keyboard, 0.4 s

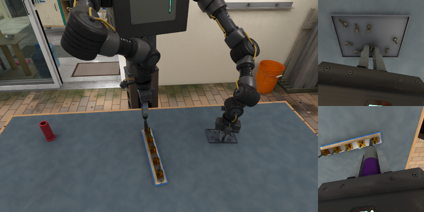R -59 581 684, 0 100 1, -25 -1 97, 32. L 340 762 665, 0 100 1, 98 0 -21, 11. Camera 777, 1 64 77, 100 -1 0

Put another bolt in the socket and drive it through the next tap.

R> a3 x31 L> z10
